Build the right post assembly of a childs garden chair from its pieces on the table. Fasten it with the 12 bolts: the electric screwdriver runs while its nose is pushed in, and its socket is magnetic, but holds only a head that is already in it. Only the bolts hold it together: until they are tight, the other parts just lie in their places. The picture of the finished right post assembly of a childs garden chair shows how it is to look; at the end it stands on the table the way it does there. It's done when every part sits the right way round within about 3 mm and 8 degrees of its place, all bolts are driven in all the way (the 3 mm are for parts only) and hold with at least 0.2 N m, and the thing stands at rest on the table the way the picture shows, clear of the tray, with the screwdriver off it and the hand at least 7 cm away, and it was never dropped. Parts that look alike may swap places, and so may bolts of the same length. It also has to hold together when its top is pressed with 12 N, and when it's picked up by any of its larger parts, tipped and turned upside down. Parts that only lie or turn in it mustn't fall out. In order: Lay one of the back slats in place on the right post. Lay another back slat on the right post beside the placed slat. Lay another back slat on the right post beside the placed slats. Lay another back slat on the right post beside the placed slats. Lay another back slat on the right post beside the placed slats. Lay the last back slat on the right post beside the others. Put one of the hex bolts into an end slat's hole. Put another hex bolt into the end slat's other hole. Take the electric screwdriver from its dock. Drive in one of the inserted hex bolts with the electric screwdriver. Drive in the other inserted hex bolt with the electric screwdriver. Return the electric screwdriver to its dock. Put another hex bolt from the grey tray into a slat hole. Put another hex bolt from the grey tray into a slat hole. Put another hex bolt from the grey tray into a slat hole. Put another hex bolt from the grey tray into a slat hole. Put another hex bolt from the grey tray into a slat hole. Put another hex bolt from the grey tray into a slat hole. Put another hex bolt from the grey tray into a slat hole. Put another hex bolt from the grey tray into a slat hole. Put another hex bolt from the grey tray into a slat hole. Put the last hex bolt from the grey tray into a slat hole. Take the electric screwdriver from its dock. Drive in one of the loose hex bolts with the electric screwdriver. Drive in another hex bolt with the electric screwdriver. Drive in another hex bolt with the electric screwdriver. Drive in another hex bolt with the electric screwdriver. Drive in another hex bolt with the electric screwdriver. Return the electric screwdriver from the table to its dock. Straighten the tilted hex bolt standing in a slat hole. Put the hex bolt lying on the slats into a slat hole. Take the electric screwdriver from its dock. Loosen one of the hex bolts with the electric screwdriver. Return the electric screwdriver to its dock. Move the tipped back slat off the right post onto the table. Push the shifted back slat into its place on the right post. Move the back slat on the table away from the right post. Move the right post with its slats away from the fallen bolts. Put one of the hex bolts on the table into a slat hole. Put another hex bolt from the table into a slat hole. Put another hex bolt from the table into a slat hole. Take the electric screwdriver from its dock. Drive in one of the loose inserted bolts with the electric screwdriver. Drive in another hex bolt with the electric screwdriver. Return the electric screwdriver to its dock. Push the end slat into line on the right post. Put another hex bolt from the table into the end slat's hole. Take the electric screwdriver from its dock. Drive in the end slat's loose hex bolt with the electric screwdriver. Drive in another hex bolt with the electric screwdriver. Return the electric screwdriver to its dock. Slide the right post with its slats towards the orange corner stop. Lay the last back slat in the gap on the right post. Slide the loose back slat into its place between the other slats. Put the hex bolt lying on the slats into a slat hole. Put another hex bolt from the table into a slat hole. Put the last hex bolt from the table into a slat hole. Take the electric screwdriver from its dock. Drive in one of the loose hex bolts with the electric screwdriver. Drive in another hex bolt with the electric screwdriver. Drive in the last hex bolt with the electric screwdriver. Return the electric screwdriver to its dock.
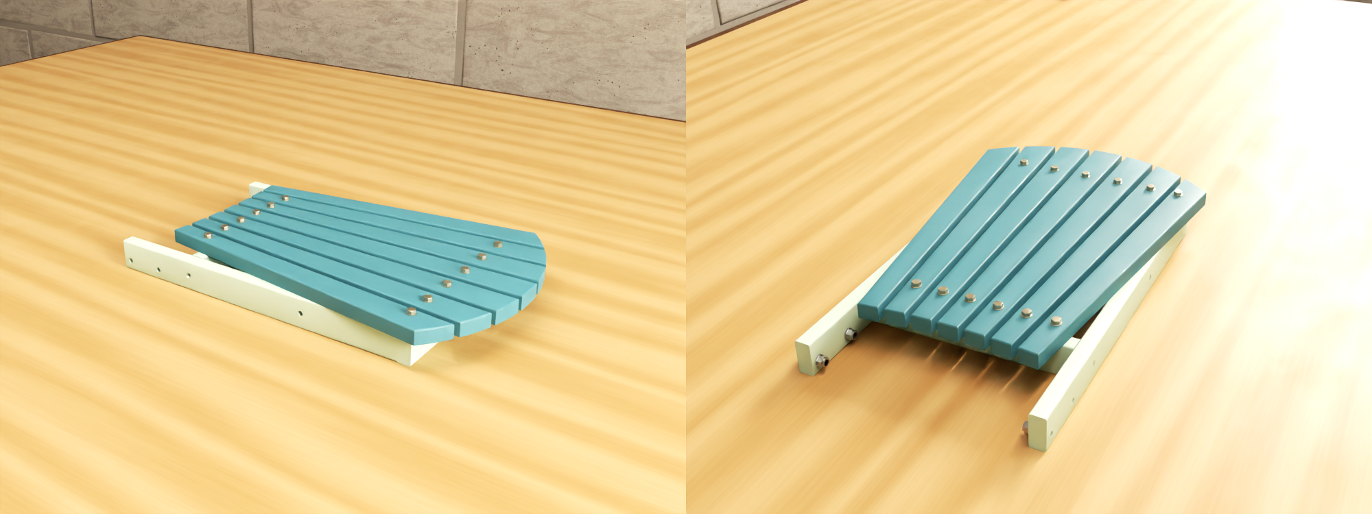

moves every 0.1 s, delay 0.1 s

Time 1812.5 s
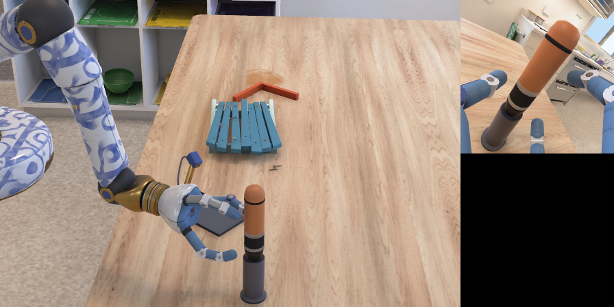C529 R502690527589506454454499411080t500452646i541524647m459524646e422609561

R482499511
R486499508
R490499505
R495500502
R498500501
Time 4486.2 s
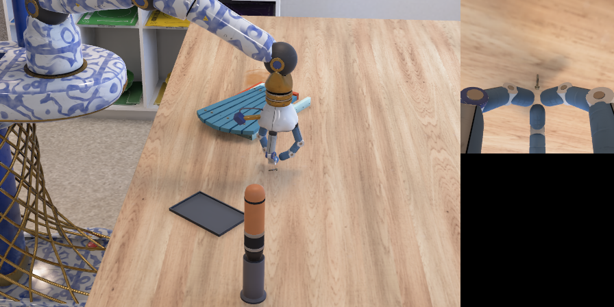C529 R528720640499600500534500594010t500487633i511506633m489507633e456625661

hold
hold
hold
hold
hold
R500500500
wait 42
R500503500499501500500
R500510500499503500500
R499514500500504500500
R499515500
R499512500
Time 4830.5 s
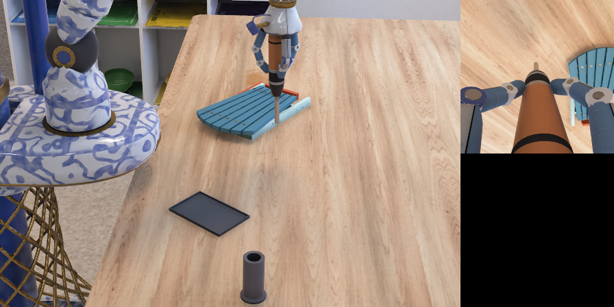C529 R529667649497600499477500597029t500476645i522512646m485509644e458573628

R513498448499504500500
R511498449500504500500i475482484
R510498449500504500500
R507499449499504501500
R504498449499505501500
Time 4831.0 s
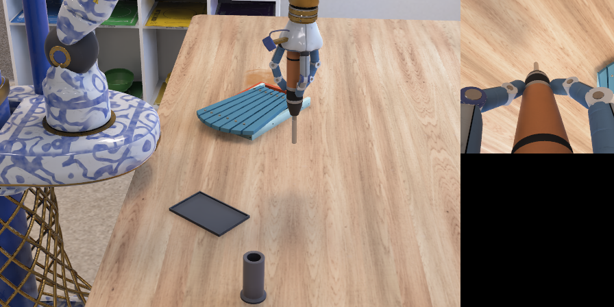C529 R537667620496600499485500599029t500476645i522512646m485510644e463577617

R500498448499505500500
R498498447499504500500
R497499447499504501500
R496500447499504501500
R493499448499504500500
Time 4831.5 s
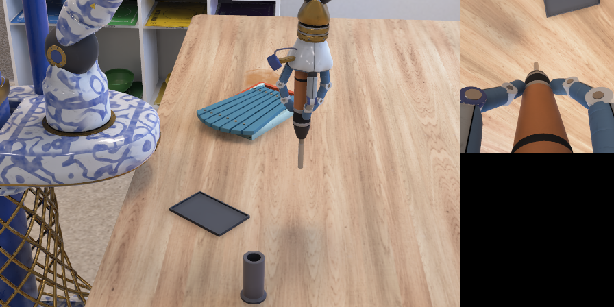C529 R538667595494600499492500600029t500476645i522512646m485510644e464580610

R488498448499504500500
R483498450500504500500
R480499451500504501500
R478499451499504501500
R478498452499504501500
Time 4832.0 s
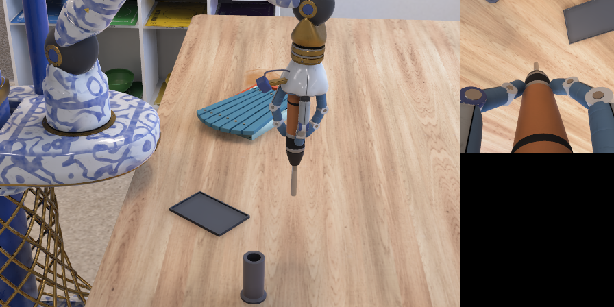C529 R531667566494600499500501600028t500476645i522512646m485510644e463583598

R477499454499504501500
R478499455499504500500
R480499458499504500500
R482499462499503501500
R484499466499502501500
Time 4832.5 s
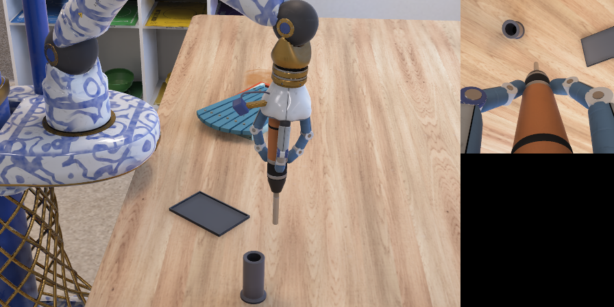C529 R521667542493600499507501600028t500476645i522512646m485510643e461587588

R485500469
R487500474
R489500478
R491499482
R493499487
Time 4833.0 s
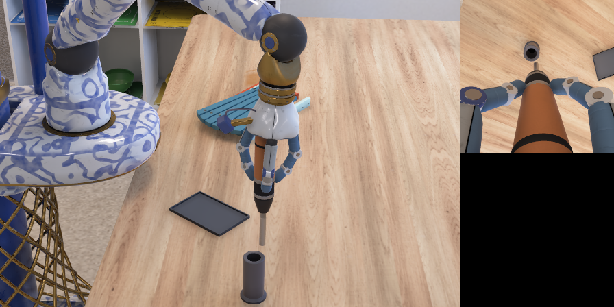C529 R516668529492600499507502600028t500476645i522512646m485510643e460591582

R497499493
hold
hold
hold
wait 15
R497500500
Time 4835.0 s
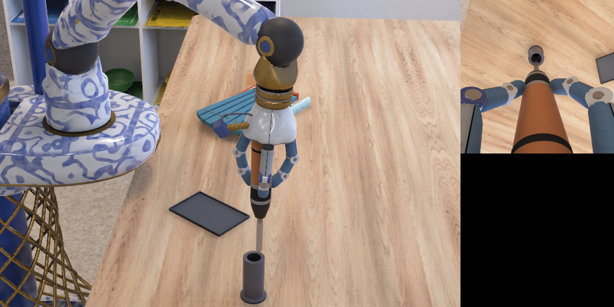C529 R515668527492600499507502600028t500476645i522512646m485510643e460592581

R493506498
R491513497
R494521498
R498524500
R500524500
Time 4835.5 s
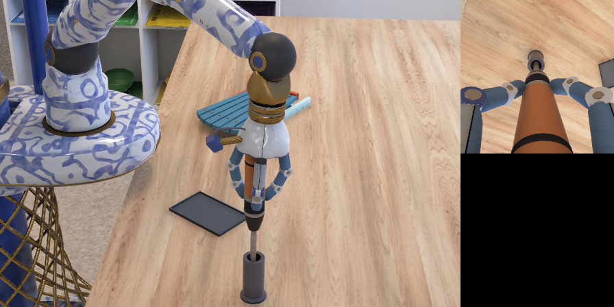C529 R512675526492600499507502600028t500476645i522512646m485510643e459592580

R500521500
R500518500
R500515501
R499511500
R499507500
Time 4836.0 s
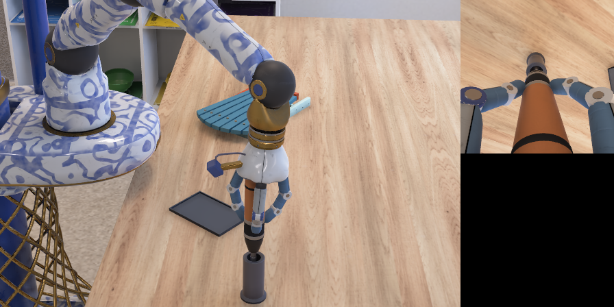C529 R512686526492600499507502600028t500476645i522512646m485510643e461595578

Rm521489486
hold
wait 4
R500500500
R501502500t499519491
R501503500t499519491
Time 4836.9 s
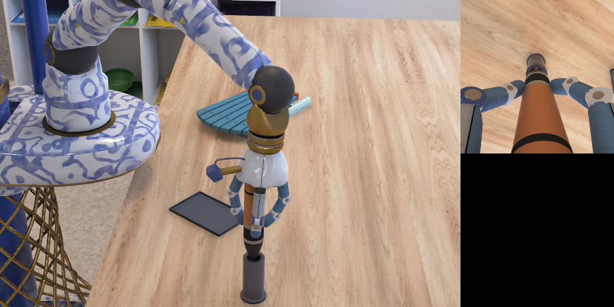C529 R512688526492600499507502600028t500476645i522512646m485510643e461596578

R500503500t499519491
R499503500t499519491
R499503500t499519491
R500503501t499519491
R500502501t499519491
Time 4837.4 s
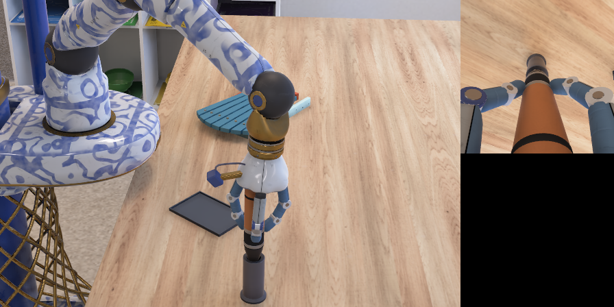C529 R512690526492600499507502600028t500476645i522512646m485510643e461597577

R500501500t499519491m520489486
R500500500t499519491
R500500500t499519491
R499501500t499519491
Rt499519491
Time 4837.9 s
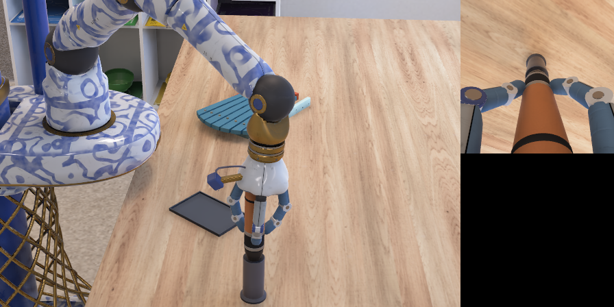C529 R513691526492600499507502600028t500476645i522512646m485510643e462598577

R500498500t499519491
Rt499519491
Rt499519491
Rt499519491
Rt499519491
Rt499519491
Rt499519491
Rt499519491
R499500500t500512495i484488492m513493493
Rt500502499i497498499m502499499
R499499500500500500500t500499500i501500500m499500500
Rt500499500i501500500m499501500
Rt500498500i501500500m499501500
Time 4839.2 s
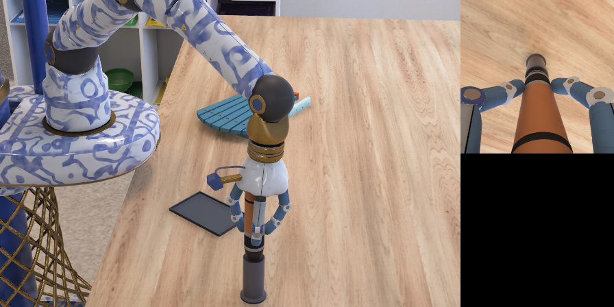C529 R512691526493600499507502600032t500475646i524513647m483511644e461597577

R500500500t500498500i502501500m499501500
Rt500494500i505503499m493504500
Ri504503500m491504502
Rt500496501i503502500m492504502
Rm495502502
Rt500495501i504502500m494503501
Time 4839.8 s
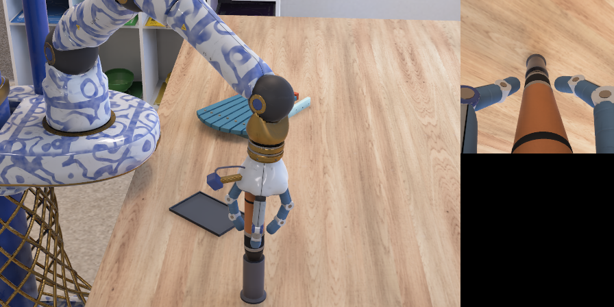C529 R512691526492600499507502600046t500468646i528516646m475515646e461598577

Rt500490500i509505500m490506500
Rt500487500i511506500m488507500
Rm491505500
hold
hold
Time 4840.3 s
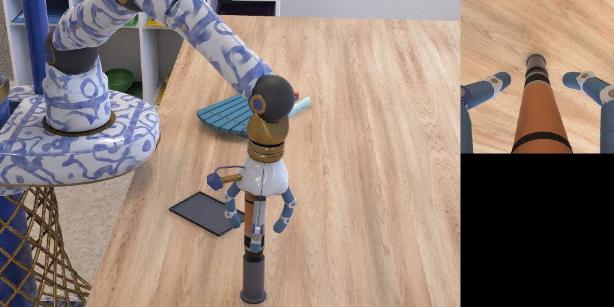C529 R512691526492600499507502600072t500455647i538522646m462522647e461598577

R500497500i501501500
R500489499
R500479499
R500471500
R500466500
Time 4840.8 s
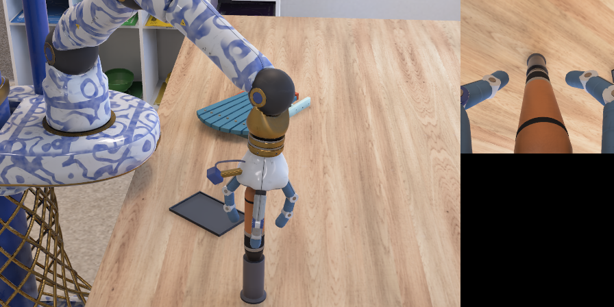C529 R512687526492600499507502600076t500454647i540523646m461523647e461596578

R500464500
R500464500
R500466500
R500470500
R500474501
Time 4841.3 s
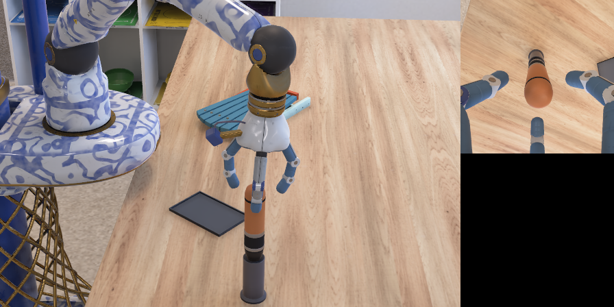C529 R512669526493600498507502600076t500454647i540523646m461523647e458591581

R500478501
R500481500
R500486500
R500493500
hold
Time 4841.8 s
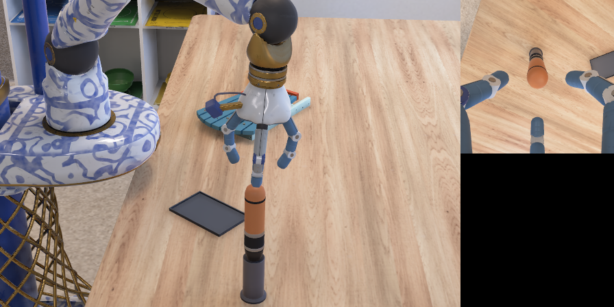C529 R512658526493600499507502600076t500454647i540523646m461523647e458590582

hold
hold
hold
hold
hold
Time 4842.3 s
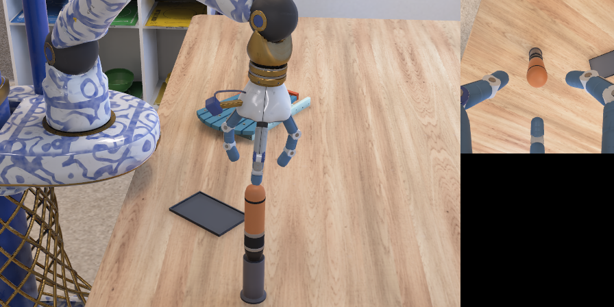C529 R512657526492600499507502600076t500454647i540523646m461523647e458590582

hold
hold
hold
hold
hold
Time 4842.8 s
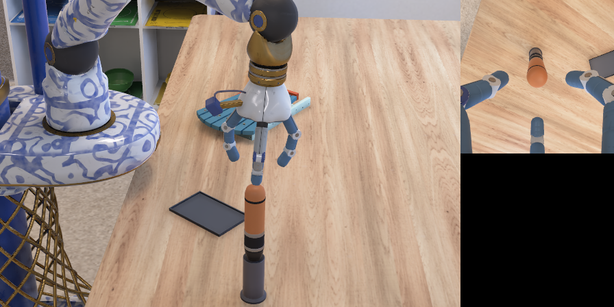C529 R512657526492600499507502600076t500454647i540523646m461523647e458590582

done
